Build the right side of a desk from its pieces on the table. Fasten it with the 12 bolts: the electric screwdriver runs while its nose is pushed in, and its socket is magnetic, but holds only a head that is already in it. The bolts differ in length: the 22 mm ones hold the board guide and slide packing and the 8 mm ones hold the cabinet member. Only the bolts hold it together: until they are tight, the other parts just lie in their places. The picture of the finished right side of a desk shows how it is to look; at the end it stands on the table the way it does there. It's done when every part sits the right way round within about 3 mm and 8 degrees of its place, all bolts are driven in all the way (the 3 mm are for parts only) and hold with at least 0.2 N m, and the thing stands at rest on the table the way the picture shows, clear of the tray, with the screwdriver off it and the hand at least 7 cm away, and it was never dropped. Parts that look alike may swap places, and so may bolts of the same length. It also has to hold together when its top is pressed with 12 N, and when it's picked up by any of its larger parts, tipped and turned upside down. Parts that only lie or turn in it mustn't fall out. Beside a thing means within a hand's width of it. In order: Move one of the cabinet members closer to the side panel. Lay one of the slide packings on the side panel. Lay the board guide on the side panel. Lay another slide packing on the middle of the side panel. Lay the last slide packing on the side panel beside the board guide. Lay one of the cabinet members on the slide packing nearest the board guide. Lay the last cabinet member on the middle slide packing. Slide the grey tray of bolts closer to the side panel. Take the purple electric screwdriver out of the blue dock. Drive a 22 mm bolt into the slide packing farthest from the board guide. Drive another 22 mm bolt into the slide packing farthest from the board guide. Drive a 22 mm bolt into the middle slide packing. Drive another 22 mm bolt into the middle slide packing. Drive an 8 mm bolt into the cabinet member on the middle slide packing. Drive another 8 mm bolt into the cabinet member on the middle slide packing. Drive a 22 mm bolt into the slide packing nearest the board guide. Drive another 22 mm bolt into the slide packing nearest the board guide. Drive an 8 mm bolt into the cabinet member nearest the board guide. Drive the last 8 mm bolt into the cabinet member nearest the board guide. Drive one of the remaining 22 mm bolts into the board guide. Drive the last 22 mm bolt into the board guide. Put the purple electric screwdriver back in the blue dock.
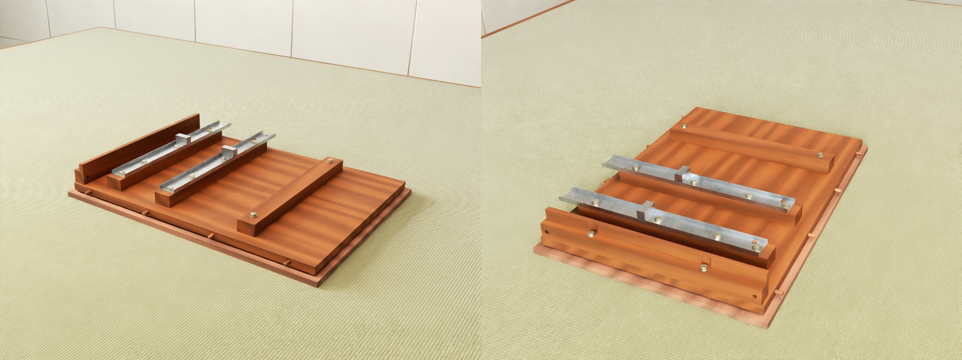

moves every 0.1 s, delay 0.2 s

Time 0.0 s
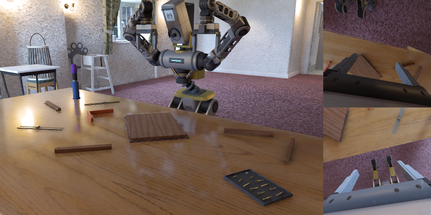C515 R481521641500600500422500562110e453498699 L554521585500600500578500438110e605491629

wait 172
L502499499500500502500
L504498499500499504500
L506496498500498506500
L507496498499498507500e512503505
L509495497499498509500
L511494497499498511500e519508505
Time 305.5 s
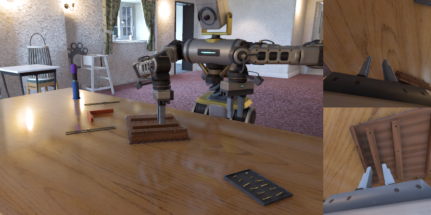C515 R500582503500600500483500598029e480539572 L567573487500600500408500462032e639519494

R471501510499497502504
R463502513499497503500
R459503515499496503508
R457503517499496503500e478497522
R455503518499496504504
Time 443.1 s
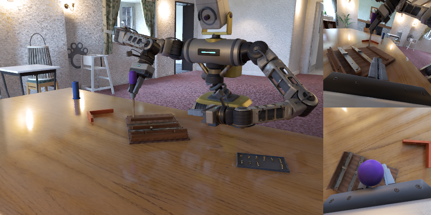C515 R469561542462586466433500575029e451503620 L529575516421509560560501580002e639566510

hold
hold
hold
R500508501
hold
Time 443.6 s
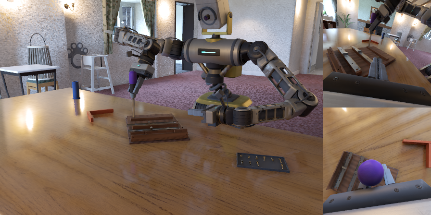C515 R469562542462586466433500575029e451503620 L529575516421509560560501580002e639566510

hold
R500508501
hold
hold
hold
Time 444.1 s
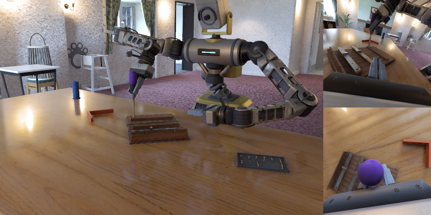C515 R469562542462586466433500575029e451503620 L529575516421509560560501580002e639566510

hold
hold
hold
hold
hold
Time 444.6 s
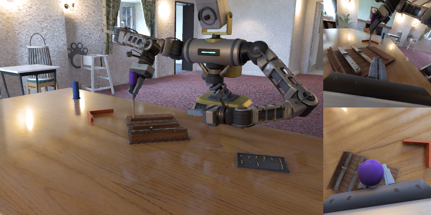C515 R469562542462586466433500575029e451503620 L529575516421509560560501580002e639566510

hold
hold
R500507501
hold
hold
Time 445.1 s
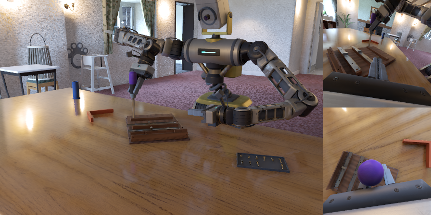C515 R469562542462586466433500575029e451503620 L529575516421509560560501580002e639566510

hold
hold
hold
hold
hold
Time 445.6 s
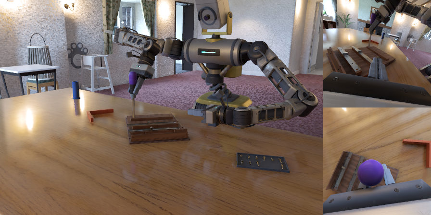C515 R469562542462586466433500575029e451503620 L529575516421509560560501580002e639566510

hold
R500506502501501499500
hold
hold
hold
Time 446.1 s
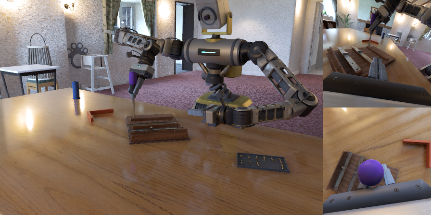C515 R469562542462586466434500575029e451503620 L529575516421509560560501580002e639566510

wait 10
R500500501
R499484501
R500474501
R503476499e504487501
R509486496
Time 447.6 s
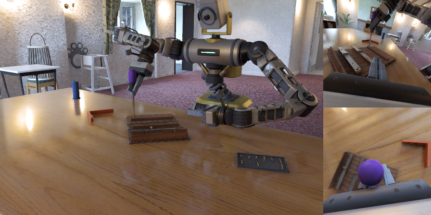C515 R469556542462587467434500575029e451501621 L529575516421509560561500580002e639566510

R516489492
R524487489
R532487486
R537487482e516484466
R540488480
